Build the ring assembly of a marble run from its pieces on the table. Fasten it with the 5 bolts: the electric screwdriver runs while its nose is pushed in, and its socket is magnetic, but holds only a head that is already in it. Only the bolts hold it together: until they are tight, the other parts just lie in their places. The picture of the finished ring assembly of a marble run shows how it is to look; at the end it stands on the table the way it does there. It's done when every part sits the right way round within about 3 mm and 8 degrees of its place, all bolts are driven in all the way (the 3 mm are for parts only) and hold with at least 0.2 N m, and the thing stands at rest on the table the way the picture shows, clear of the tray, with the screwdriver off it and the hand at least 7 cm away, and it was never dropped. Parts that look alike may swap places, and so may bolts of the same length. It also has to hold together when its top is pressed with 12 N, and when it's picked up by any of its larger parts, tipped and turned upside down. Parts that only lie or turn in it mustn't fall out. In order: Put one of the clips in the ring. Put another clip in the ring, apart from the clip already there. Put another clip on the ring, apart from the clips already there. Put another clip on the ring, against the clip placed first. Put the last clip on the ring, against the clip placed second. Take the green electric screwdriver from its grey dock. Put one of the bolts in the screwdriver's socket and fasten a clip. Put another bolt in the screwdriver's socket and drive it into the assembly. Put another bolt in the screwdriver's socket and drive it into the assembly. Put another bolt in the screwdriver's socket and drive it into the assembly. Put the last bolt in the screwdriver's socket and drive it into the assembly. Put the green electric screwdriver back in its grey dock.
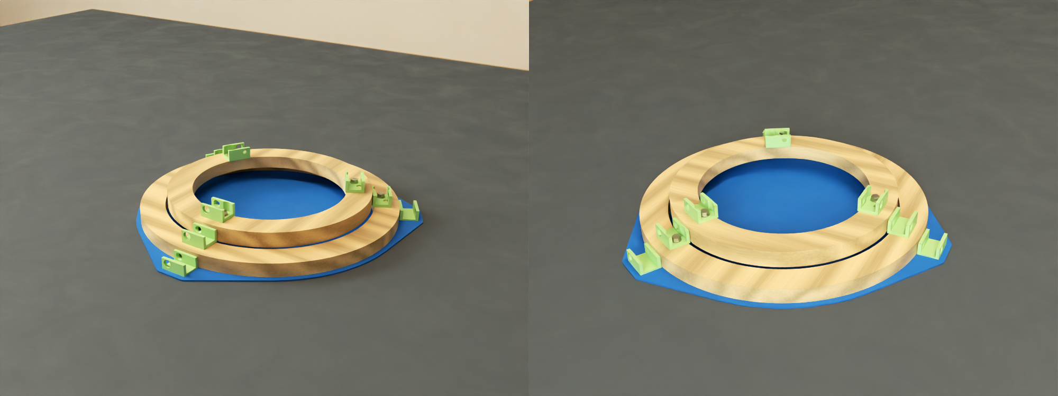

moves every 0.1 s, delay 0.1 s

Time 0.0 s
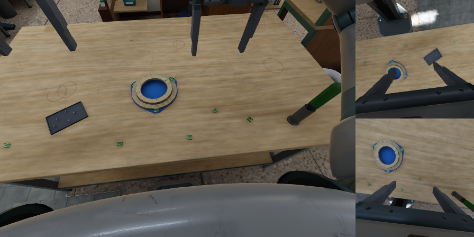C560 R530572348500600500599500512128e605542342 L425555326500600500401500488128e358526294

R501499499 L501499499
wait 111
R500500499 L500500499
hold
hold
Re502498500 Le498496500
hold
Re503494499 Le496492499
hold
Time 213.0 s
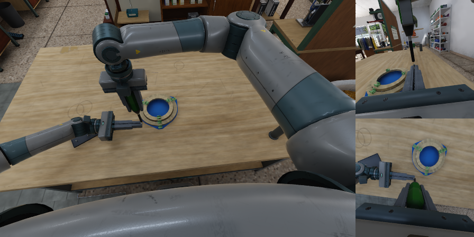C560 R461624333499600500599501511034e544562350 L460656334599512512512500401002e356604264

R500502498 L501498499
R501502498
hold
R501500499
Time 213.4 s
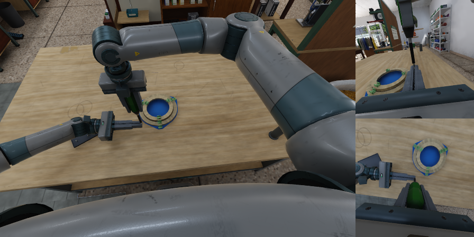C560 R460625333499600500599501511034e544562350 L460656334599512512512500401002e356604264

R501500499
R501500499
R500500499
R500500499
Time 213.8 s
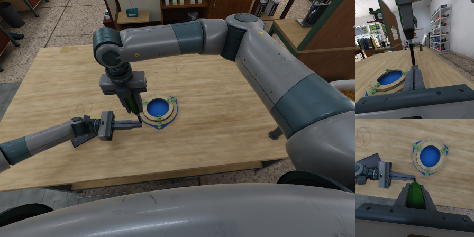C560 R460626333499600500599501511034e544563350 L460656334599512512512500401002e355604264

R501500498
R502500498
R503500498
R503501499
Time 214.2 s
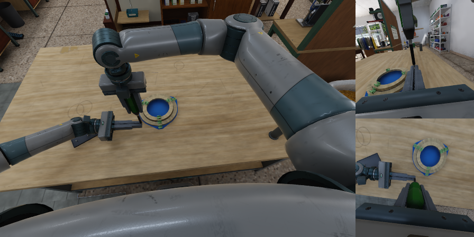C560 R460626333499600500599501511034e544563350 L460656334599513511512500401002e356604264

R502502500
hold
R501503499
R501503499
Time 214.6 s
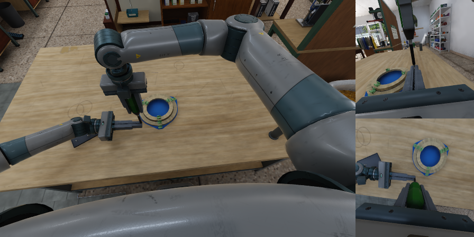C560 R460627333499600500599501511034e544563350 L460657334598513512512500401002e355604264

hold
R502503499
hold
R502503499
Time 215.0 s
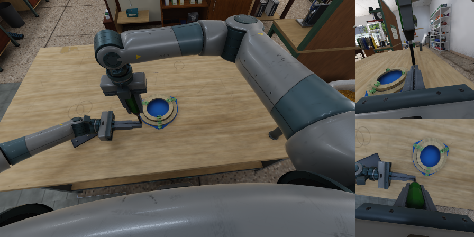C560 R460628333499600501599501511034e544564350 L460657334599513511511500401001e356604264

hold
R501502499
hold
R502502499
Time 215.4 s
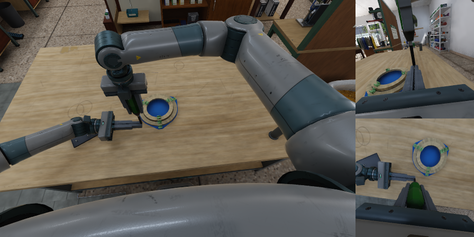C560 R460628333499600500599501511034e544564350 L460657334599513511511500401002e355604264

hold
R501500499
R501498499
R500497499
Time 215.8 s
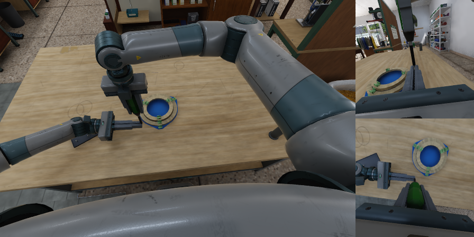C560 R460628333499600500599501511034e544563350 L460657334599513511511500401002e355604264

hold
hold
hold
hold
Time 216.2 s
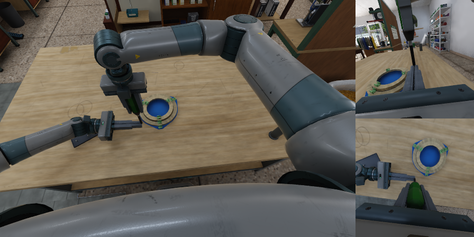C560 R460627333500600500599500511034e544563350 L460656334599513511512500401001e355604264

hold
hold
hold
hold
hold
hold
hold
R501499499
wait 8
L502499499500500500515
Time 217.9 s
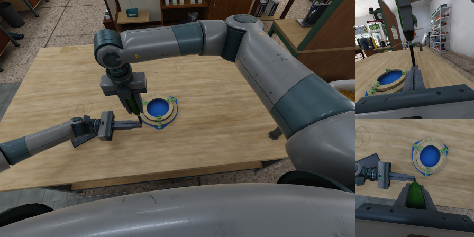C560 R460627333500600500599500511034e544563350 L460656334599513512512500401001e355604264

R501498498
hold
R502496499
R501495499
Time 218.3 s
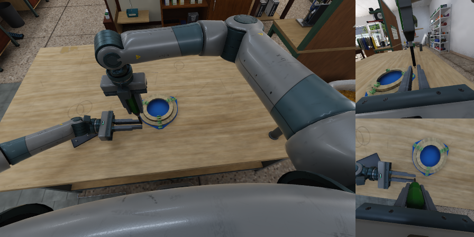C560 R460627333499600500599501511034e544563350 L460656334599512511512500401016e356604264

hold
R501495499
R501494499
R501492499
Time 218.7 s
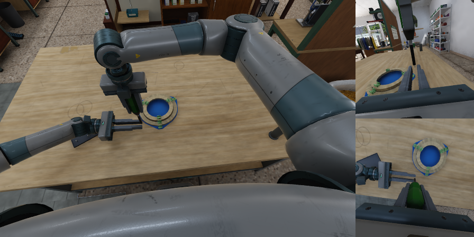C560 R460626333499600500599501511034e544563350 L460656334599512511512500401016e356604264

R501490499
R501488498
R500488499
R500488499
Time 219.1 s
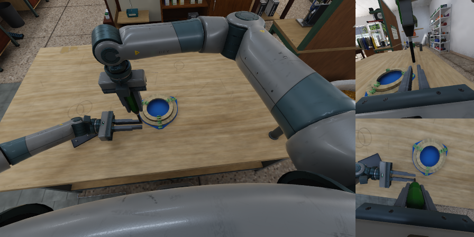C560 R460623333499600500599501511034e544561350 L460656334599512511512500401016e356604264

R501491499
R502493499
hold
hold
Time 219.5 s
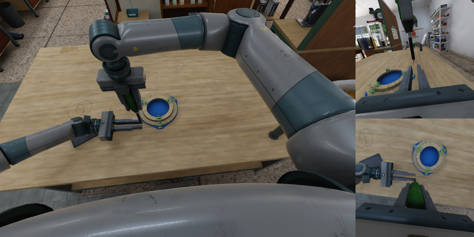C560 R460622333499600500599501511034e544560350 L460656334599512511512500401016e356604264

R501497499
hold
hold
R501498499
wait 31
R503497500 L500499501500500501484
R505497502 L500499503500500502500
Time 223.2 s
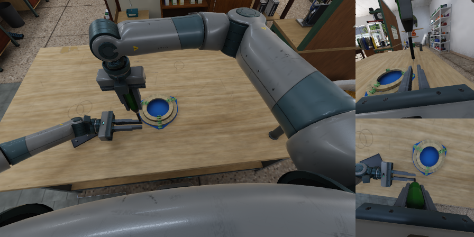C560 R460621333499600500599501511034e544560350 L460656334599513511512500401005e356604264

R510496505501500500500 L501501507500500505500
R516497509 L502502513499500509500
R522501513 L503504519498500514500
R528508516 L503504525498500519500e499470534
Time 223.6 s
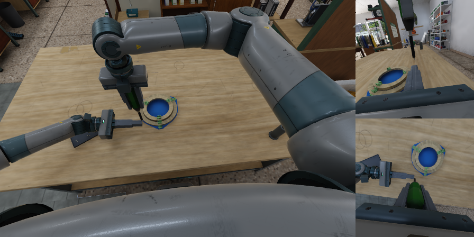C560 R464621336499600501599501511034e548559351 L461657338597521511512500401000e355601268

R530517517500499500500 L503505529498501522500
R529526517 L503506531498500524500
R527532516 L503508530498500522500
R524535513501500500500 L504509526498500519500
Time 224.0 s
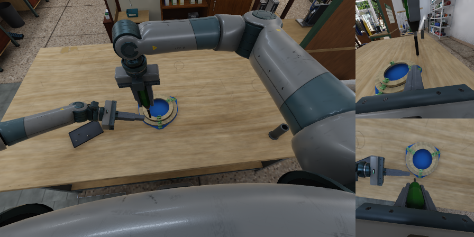C560 R472628341499600501599501512034e558564351 L461660346590542510511500401000e356589281

R520534510 L506510519499500515500
R516532507 L508513513499500511500
R511526505 L509513507
R506519503 L508513504
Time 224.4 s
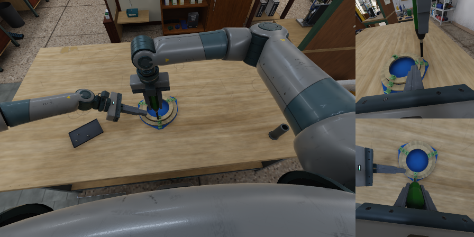C560 R478640345499600502599501512034e564570350 L463664353582556509511500401000e360584291

R503512501 L506510502
R501506500 L504506501
R501503499 L503502500
hold
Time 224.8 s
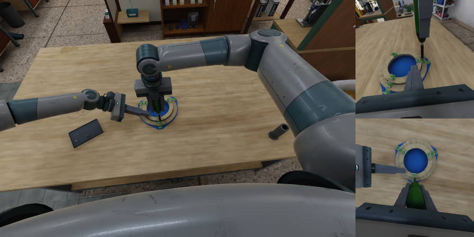C560 R479644345499600502599501512034e564573349 L465667354582557509511500401000e361585292

hold
hold
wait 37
L501500499
L501502499
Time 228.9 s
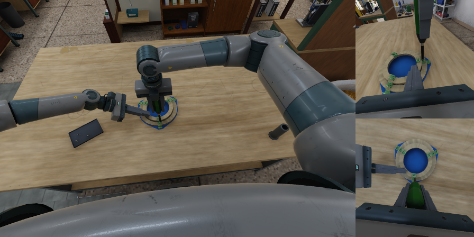C560 R479645345499600502599501512034e564573349 L465668354582557509511500401000e362585292

R501499499 L501504499
R501500498
R502501498 L501503499
R502501498 L501502500
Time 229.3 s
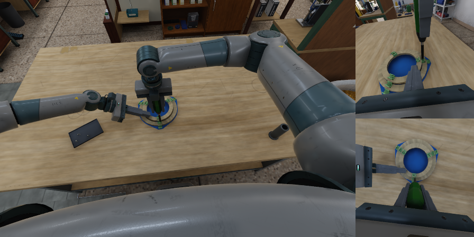C560 R479645345499600502599501512034e564573349 L465669354582557509511500401000e362587292

R501501499
R501501500 L501501500
R500502500
R501502500
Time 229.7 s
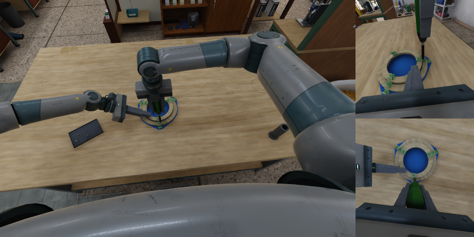C560 R479646345499600502599501512034e564574349 L465669354582557509511500401000e362587292

R501502499
R501501499
R501501499
R500502500
R500503500
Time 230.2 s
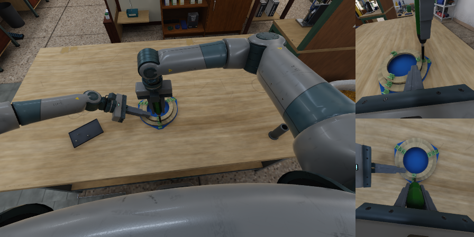C560 R479647345499600502599501512034e564574349 L465669354582557509511500401000e362587292

R501503499
hold
R501502499
R501502500
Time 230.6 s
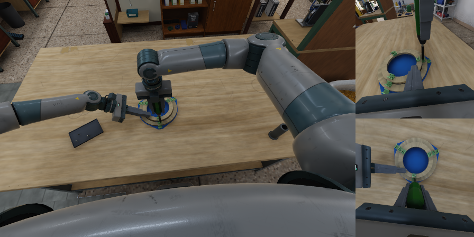C560 R479648345499600502599500512034e564575349 L465669354582557509511500401000e362587292

R501503500
hold
hold
hold
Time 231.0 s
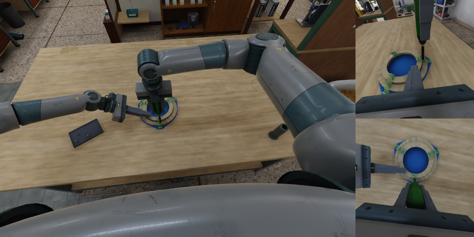C560 R479648346499600501599500512034e564575349 L465669354582557509511500401000e362587292

hold
hold
R502502499
hold
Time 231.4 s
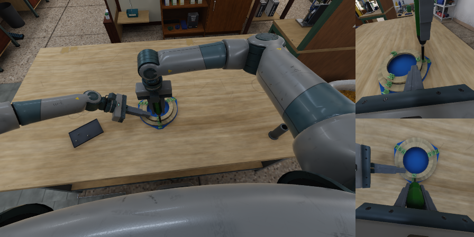C560 R479648346499600501599501512034e564575349 L465669354582557509511500401000e362587292

hold
R501502499
hold
R501503499
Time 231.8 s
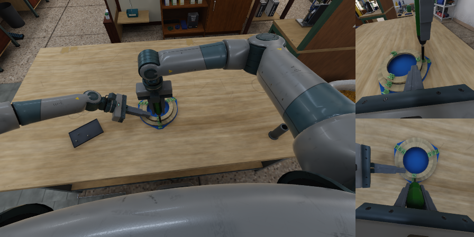C560 R479648345499600502599501512034e564575349 L465669354582557509511500401000e362587292

hold
R501503499
hold
hold
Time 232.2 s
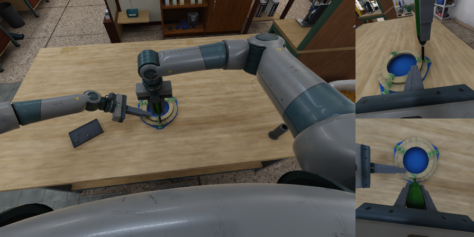C560 R479649346499600502599501512034e564575349 L465669354582557509511500401000e362587292

hold
R501503500
hold
hold
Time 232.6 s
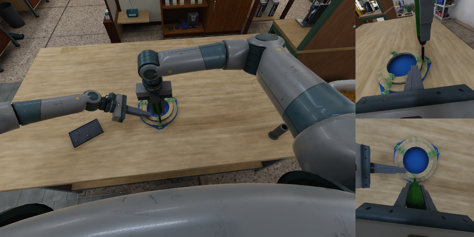C560 R479649346499600502599501512034e564575349 L465669354582557509511500401000e362587292

hold
hold
hold
hold
